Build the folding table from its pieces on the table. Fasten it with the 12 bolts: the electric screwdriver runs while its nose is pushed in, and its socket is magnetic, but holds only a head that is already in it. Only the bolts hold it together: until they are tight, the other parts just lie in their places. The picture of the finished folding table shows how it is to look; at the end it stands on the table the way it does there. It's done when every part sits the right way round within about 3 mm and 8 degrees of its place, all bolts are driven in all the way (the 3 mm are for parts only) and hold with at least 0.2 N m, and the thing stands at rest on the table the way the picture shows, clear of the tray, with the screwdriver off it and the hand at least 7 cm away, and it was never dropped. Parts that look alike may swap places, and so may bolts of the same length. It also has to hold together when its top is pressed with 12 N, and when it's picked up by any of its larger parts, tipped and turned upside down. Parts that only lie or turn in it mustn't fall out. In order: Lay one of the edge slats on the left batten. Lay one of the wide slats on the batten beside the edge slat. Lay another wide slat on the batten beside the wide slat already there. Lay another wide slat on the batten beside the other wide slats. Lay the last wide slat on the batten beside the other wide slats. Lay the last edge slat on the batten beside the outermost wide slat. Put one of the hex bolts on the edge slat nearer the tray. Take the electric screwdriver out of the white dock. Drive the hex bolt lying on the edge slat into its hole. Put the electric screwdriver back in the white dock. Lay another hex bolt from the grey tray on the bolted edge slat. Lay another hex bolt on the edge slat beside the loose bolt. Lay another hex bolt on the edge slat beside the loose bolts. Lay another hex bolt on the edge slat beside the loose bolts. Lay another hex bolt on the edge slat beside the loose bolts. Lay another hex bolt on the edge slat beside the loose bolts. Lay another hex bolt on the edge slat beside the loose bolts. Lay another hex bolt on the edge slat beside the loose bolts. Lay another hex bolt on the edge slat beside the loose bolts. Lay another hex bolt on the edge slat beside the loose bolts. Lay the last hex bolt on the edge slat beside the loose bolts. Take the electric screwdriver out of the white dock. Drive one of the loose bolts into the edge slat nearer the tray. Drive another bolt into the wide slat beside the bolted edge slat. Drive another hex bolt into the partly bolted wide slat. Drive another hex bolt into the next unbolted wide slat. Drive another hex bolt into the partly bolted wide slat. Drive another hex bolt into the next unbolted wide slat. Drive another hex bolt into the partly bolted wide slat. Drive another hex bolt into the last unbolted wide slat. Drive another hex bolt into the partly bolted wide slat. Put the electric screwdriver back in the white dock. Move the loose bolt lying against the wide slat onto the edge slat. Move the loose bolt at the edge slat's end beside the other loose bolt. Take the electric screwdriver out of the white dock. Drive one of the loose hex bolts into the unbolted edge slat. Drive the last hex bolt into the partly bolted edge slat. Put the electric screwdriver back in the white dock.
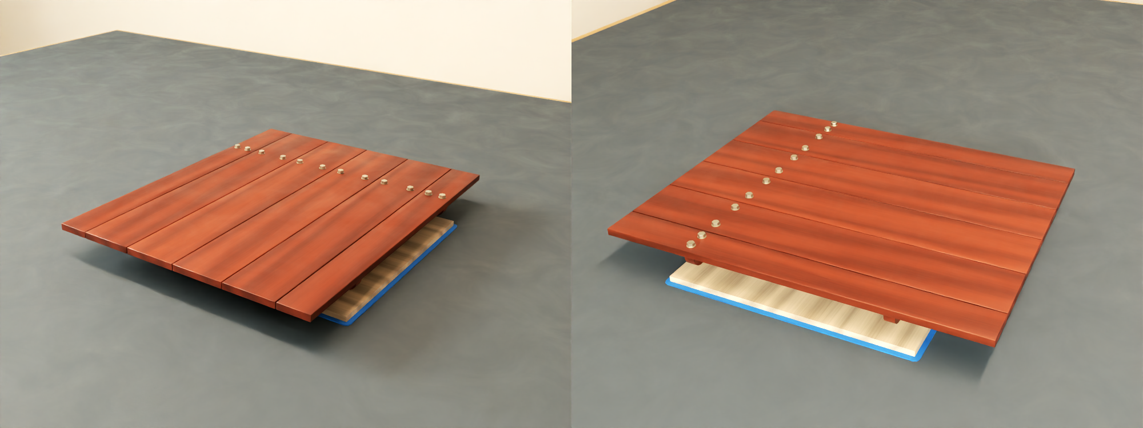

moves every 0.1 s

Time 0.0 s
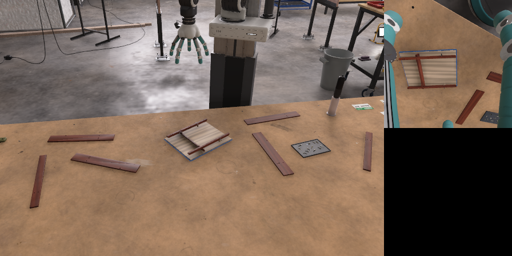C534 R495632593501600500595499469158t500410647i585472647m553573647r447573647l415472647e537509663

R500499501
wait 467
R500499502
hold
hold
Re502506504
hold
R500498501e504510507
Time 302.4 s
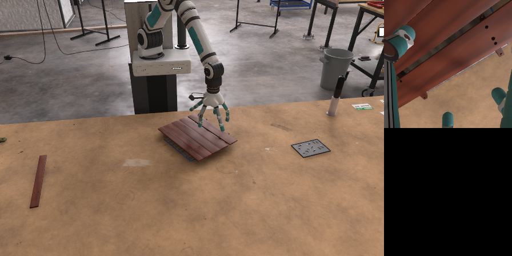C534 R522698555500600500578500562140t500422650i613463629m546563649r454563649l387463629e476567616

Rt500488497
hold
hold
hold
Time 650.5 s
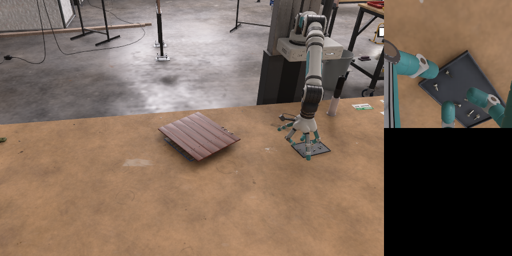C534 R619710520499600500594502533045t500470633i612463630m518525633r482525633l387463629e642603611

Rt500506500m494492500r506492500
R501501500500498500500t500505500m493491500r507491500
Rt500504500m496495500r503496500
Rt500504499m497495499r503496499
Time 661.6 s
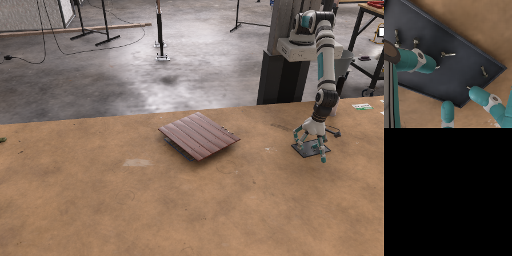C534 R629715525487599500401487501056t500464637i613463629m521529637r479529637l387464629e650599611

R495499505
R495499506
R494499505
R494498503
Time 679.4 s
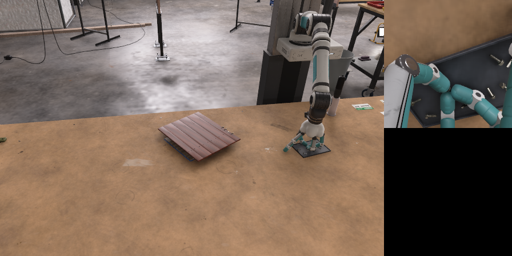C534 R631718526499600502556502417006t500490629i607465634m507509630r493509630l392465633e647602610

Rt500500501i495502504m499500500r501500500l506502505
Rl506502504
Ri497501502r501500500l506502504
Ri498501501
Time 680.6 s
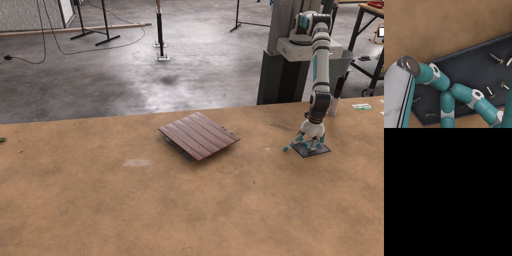C534 R632718526499600502556502417005t500490633i613463629m507508632r493508632l389464631e647602610

Rt500505500m500501500r500501500
R499502502500500500500t500501499m499500499r501500499
Rt500502498i498501502m498498498r503498498l500500499
Rt500501498i496502504m497497498r503497498l502501502
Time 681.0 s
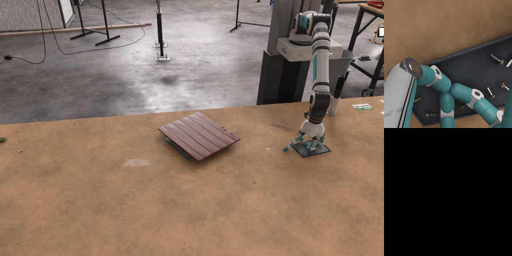C534 R632718526499600501557502418003t500492632i612463630m507507632r493508632l391464632e647602610

Ri494502505l503501502
R500501502i495502504m497500499r503499499l502501502
Ri496501504
Ri494502504r503500500
Rl501500500
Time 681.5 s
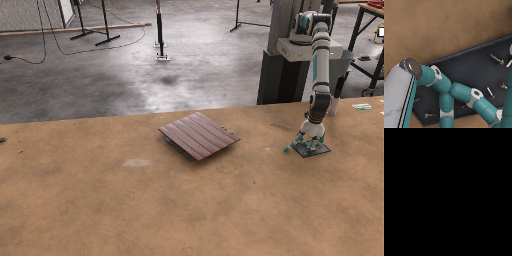C534 R632718526499600501557502418002t500492632i605466636m507506631r493507631l394466635e647602610

R500500502i496501503m496501500
R500496502i496501503r503500499
R500492501m496500499l505501503
R499487500r504499498l505502504
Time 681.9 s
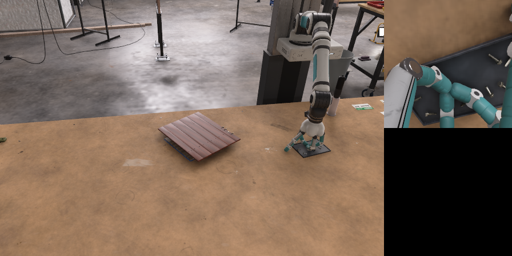C534 R632717526499600502557502418002t500493631i601467639m507507632r493507632l396466636e647601611

R499483500
R500482500
R500486501
R500492501
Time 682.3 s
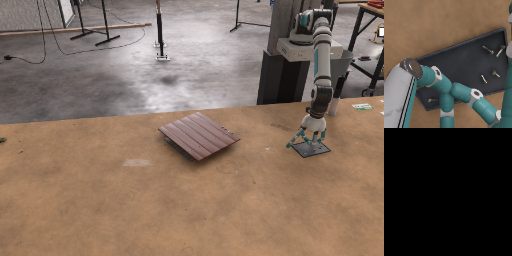C534 R632711526499600501557502418002t500493631i600467639m507507632r493507632l400468640e647597612

Rr505499497
hold
Rt500500501m495499497
hold
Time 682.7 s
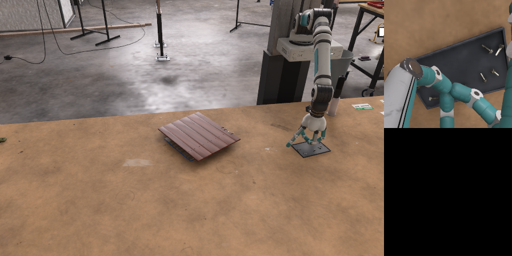C534 R631710526499600502557502418002t500493631i600467639m507507632r493507632l400468640e647596612

hold
R500497501
R500489501
R498481502500501500500r506499497
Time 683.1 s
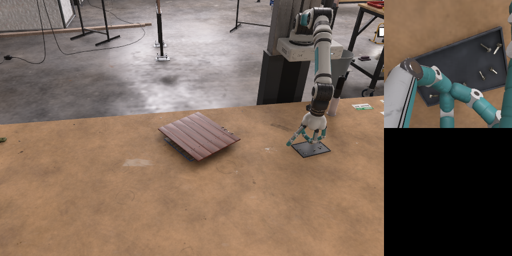C534 R631707526499600502557502418002t500493632i600467639m507507632r493507632l400468640e647595612

R487477506499506500500
R473478510499512501500t500499500
R461486515499517501500
R453495517498520501500
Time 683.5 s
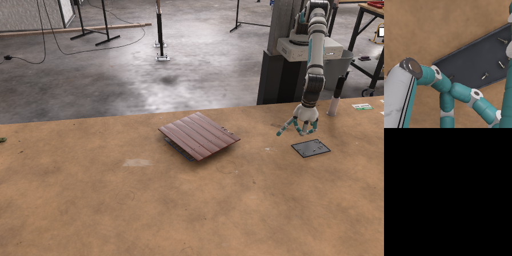C534 R619701530498600500539501408003t500492632i600467639m507507632r493507632l400468640e643588616

R449500518498522501500t500502498m498499498r503499498
R449500517498522502500
R450499518498522502500
R451498519498522501500t500501500
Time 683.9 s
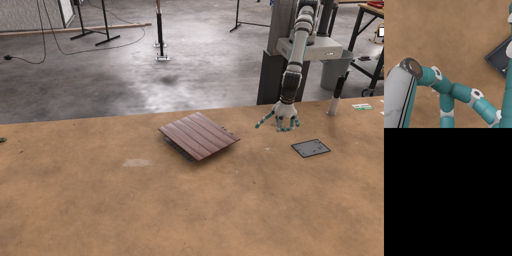C534 R597701537496600498508499400002t500493631i600467639m507507632r493507632l400468640e633586620

R450497518497522501500
R450497517497522501500
R451499518498522501500m497499498
R451500518498522501500
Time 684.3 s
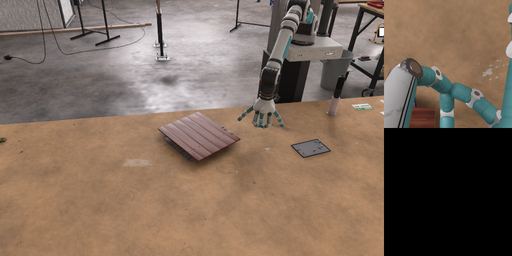C534 R576701544495600496475495403002t500493631i600467639m507507632r493507632l400468640e623587624

R450499517497522501500
R449498517497522501500
R451499517497521501500
R452499517496521501500
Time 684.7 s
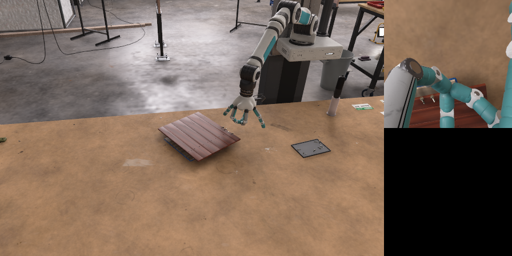C534 R554700551493600494446491416002t500493631i600467639m507507632r493507632l400468640e614591628

R452499518496522501500
R453499518495521502500
R462505515492517505500
R474510512489513509500
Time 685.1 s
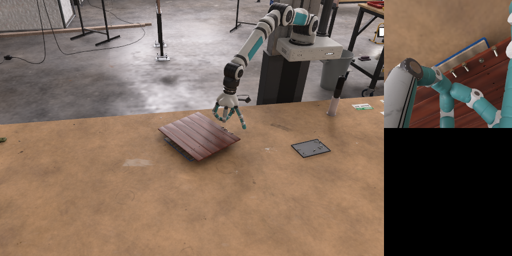C534 R536702557486598487425481436002t500493631i600467639m507507632r493507632l400468640e606595632

R489513508489507512500
R498512504490502513500
R503509501492499511500
R503506501494499508500
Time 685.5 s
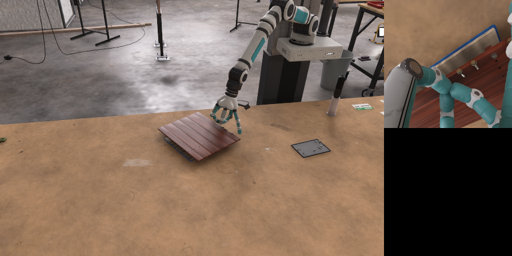C534 R533707558470592475428461443002t500493631i600467639m507507632r493507632l400468640e607589634

hold
hold
R501498501m496499498
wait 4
R501499501
R501502501
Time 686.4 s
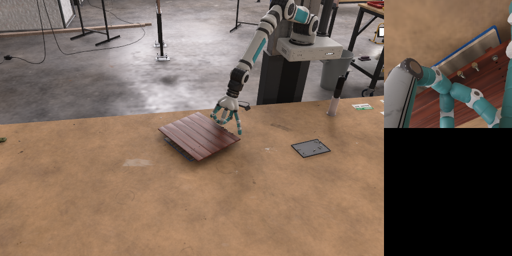C534 R534708558468591474429459443002t500493631i600467639m507507632r493507632l400468640e607588635

R501505501
R501506501
R501505501
R499503500
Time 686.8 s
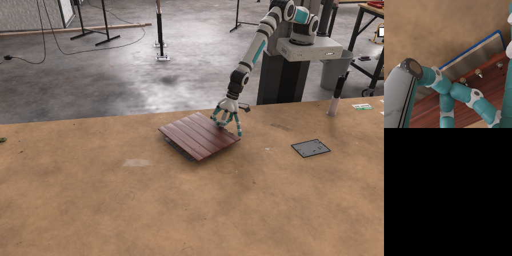C534 R534710558468591474429459443002t500493631i600467639m507507632r493507632l400468640e607589634

R498501499
R497501499m496500499
R497501499
R497500499t500501499r504501500
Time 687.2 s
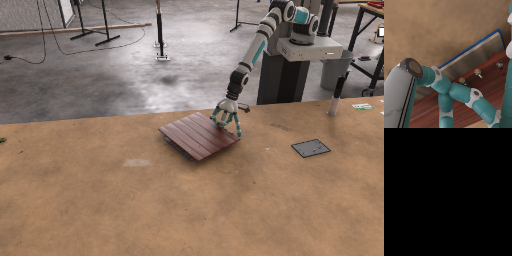C534 R533710558468591474429459443001t500493631i600467639m507505630r493506630l400468640e607591634

hold
Rm497502501
hold
hold
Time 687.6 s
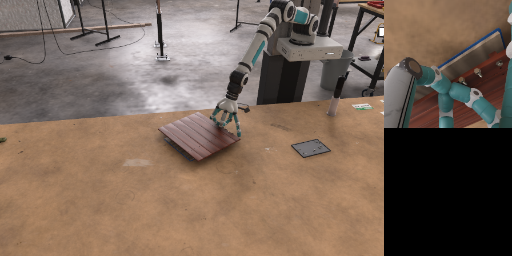C534 R533710558468591474429459443001t500492631i600467639m507505630r493505630l400468640e607591634

hold
Ri498501501l501500500
Rm498502500r502502500
Rt500501500i501500500m499500500r501500500
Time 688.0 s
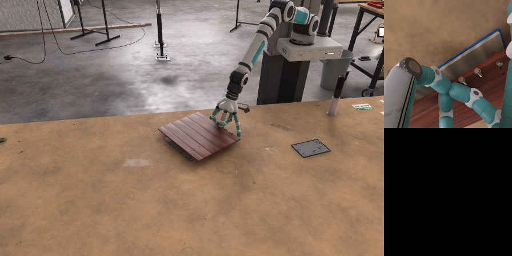C534 R533710558468591474429459443001t500492631i598468640m507505630r493505630l401468640e607591634

R498501499t500499500m500501500r500501500l499500500
Rr499501500
Rm500501501r500501501
Rm501502501r499502501
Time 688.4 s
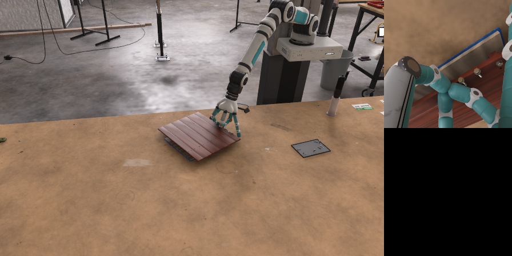C534 R533711557468591474429459443001t500491631i600467640m507504629r493505629l400468640e607591634

Rt500497500i500500499m502504501r498504501
R499500501t500492500i503499498m505509502r495509502l497499498
R499499501t500491502i507497494m505511504r495511504l492497494
R500496501i509497493m505511505r496511505l492497493
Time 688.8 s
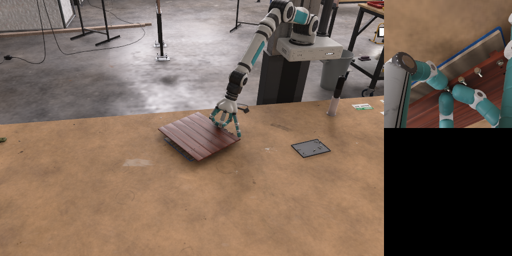C534 R532711557468591474429459443015t500484631i604466637m510511630r489512630l397467638e606591634

R500492501t500498501i507498494m503509503r498508503l493498494
R499488502i508498493m500502501r500502501l494498494
R498486502t500501500m498498500r501497500l495498496
R496485501r502496499
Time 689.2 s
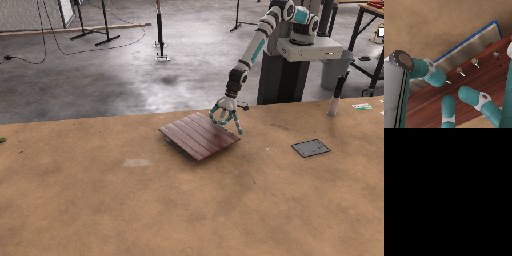C534 R531707558468591474429459443023t500482632i610464632m512517633r488517633l389464630e607589635

R496487501i503499497m499497499
R498492502
Rm500499500
Ri503499497
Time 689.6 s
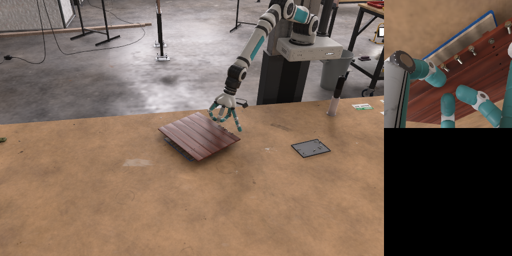C534 R530704558468591474429459443019t500483632i611464631m511514633r490514632l388463630e607587635

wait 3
Rl500500499
hold
Rl499500499
hold
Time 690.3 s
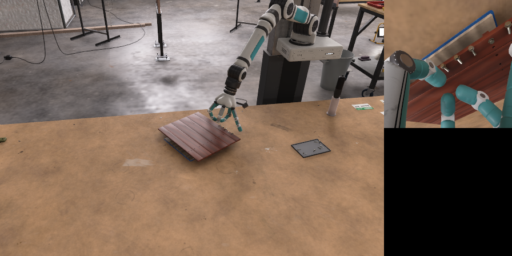C534 R530704558468591474429459443019t500483632i612464630m511514633r490514632l387463629e607587635

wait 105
Ri501499499
R503494500499501500500m499499499
R506488499499502499500t500503498i499500500m498497498r502497498l503501503
R517487495499506497500t500506496i496501503m496495496r504495496l506502505
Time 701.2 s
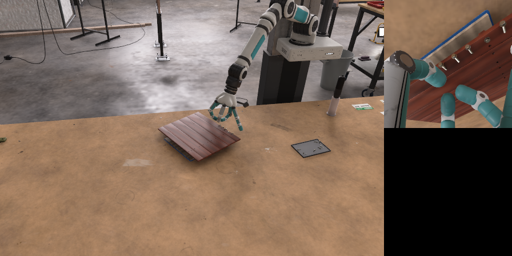C534 R531702557468591474428459445017t500483632i611463630m510513632r490514632l388464629e608586636

R533493490498511494500t500508495i494502505m496494496r504494496l506502505
R545497487498516492500t500505497i494502505m497496497l506502505
R550498486498518491500t500496504i505499496m502503503r498503503l495498496
R552499486498518491500t500494505l494498495
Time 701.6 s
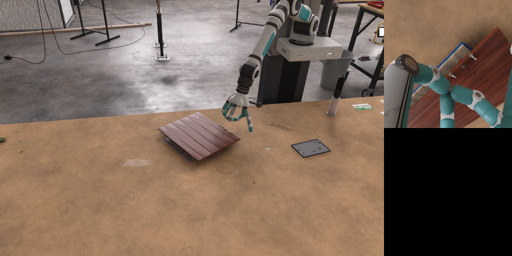C534 R548700552473594477414466462007t500489629i607465634m507509630r492509629l392465634e615581633

R552499487498518491500
R551498486498518491500
R551498486498518491500
R551498485499518492500
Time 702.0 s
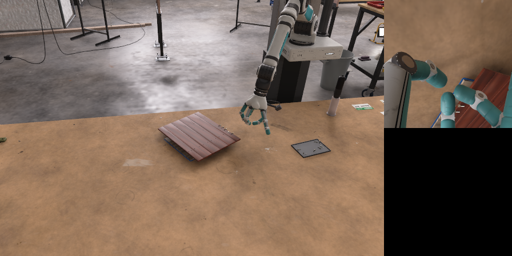C534 R570700546480596481403477488015t500484633i613464629m509513632r491513632l387463629e624578629

R551499486499519492500
R550498486499519492500
R549498486500519492500
R549498485500519492500
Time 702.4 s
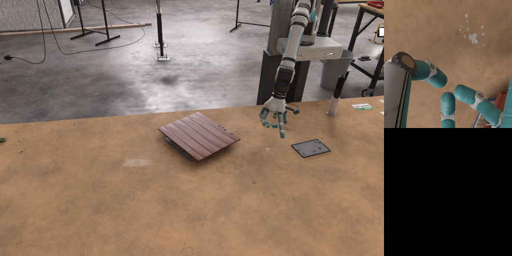C534 R592700540486598485402488516015t500484633i613463629m509513632r491513632l387463629e632578625

R550499486500519492500
R550499487501518493500
R550499486501518493500
R550499485501519493500
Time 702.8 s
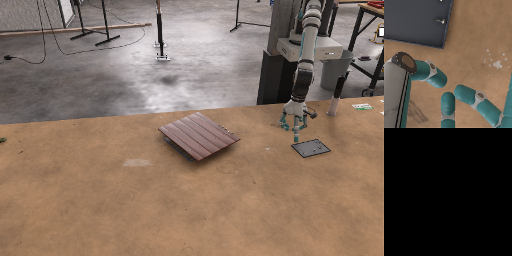C534 R613700534493599490409498542015t500484633i613463629m509513632r491513632l387463629e641579621

R550498485502519493500
R551498485502519493500
R551499485502519494500
R545506487502517495500
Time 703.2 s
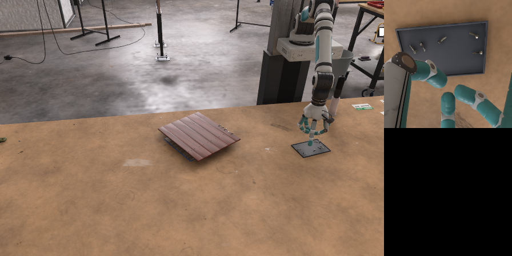C534 R635700527500600494425504566015t500484633i613463629m509513632r491513632l387463629e649583617

R536518490502514496500
R523524494501509497500
R509523498
R501515500
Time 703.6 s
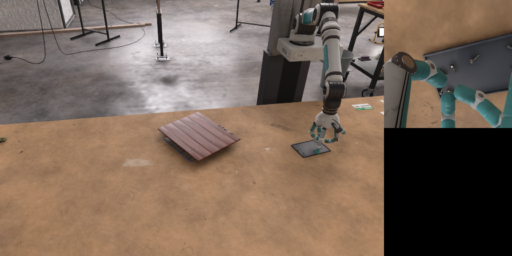C534 R646708524503600496435505576015t500484633i613463629m509513632r491513632l387463629e653591613

R499506501500500499500
hold
hold
hold
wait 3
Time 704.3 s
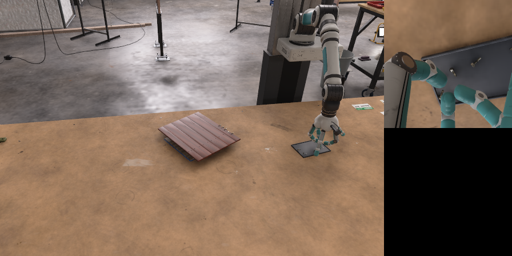C534 R646710524504600496435506576015t500484633i613463629m509513632r491513632l387463629e653593612

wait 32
R499498501500499501500t500497500m501502500r498502500
R496494500500497501500t500494500m504505500r496505500
R492491499501493502500t500491500m505508500r495507500
R484493496503486505500t500490500m506509500r494509500
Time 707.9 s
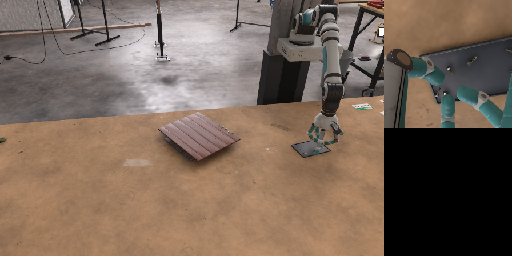C534 R645708524502600497432504573026t500478633i613463629m512517632r488517632l387463629e653592613

R478498494505480508500t500489501m507509501r493509501
R475500493506478509500t500489504m507509505r493510505
R477501494506479508500t500493504
R483503496505485505500
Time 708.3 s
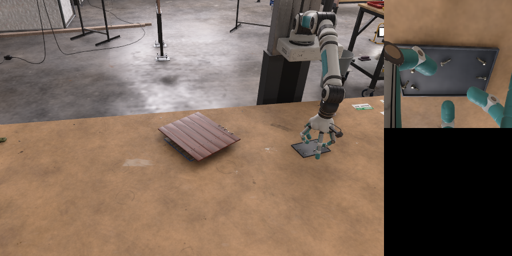C534 R635708521491600504413490549053t500465636i613463629m520527636r480528636l387463629e651601610

R489504498503492503500t500499501
R495502500
R499500501500499501500
R500499501
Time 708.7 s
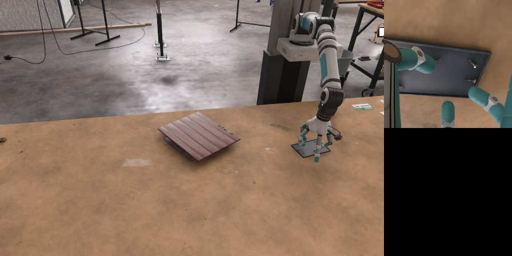C534 R632710520488599506410486542055t500464637i613463629m521529637r479529637l387463629e651605609

hold
hold
R500500501
R500506501
R500512501
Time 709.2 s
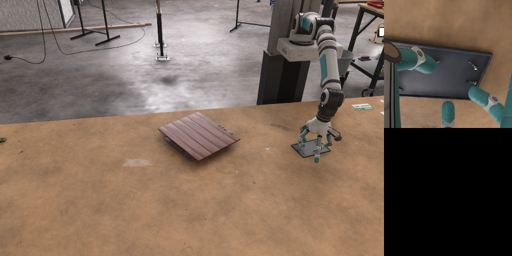C534 R632712520488599506410486541055t500464637i613463629m521529637r479529637l387463629e651606609

R501513501
R501509502
R499504503
R497501505
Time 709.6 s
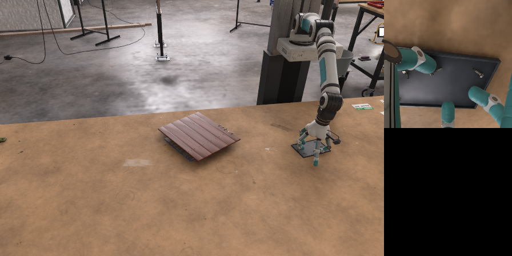C534 R632715521488599506410486542055t500464637i613463629m521529637r479529637l387463629e651608608

R496499506
R496499507t500501499
R496499507t500499500
R495498506t500499500
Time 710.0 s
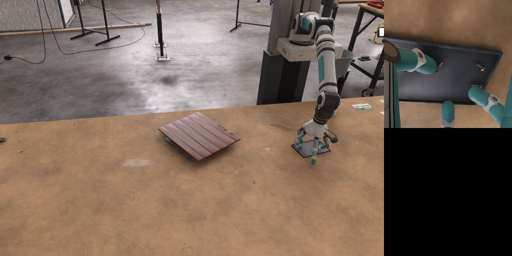C534 R630715523488599506410486542055t500464637i613463629m521529637r479529637l387463629e650605609

R496497505
R497497504
R499492502
R501484499499500499500t500499502m501502502r499501502
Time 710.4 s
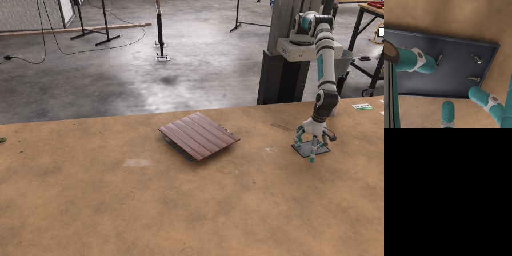C534 R629713524488599505410487542056t500464637i613463629m521529637r479529637l387463629e649603610

R508477493498500497500t500496506m503505506r497504506
R515473487498500496500t500494508m504506508r496505508
R522473480498500494500
R525475476497500493500
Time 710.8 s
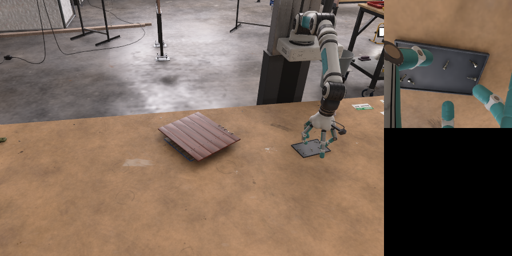C534 R637702517495600502409494542070t500458645i613463629m525535645r475535645l387463629e651601610

R521481481497500493500t500499501
R515486488498500495500
R508492494
hold
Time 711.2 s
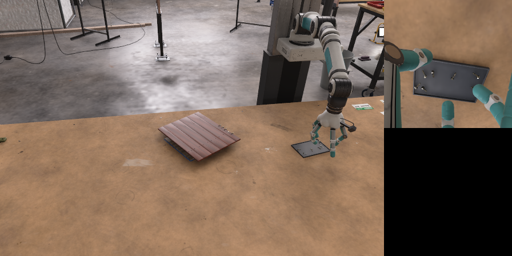C534 R642698512500600500409500542070t500457646i613463629m525535646r475535645l387463629e652604609

hold
hold
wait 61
R499499501499499500500t500502498m499498498r501499498
R499499502499494500500t500505494m497496494r503496494
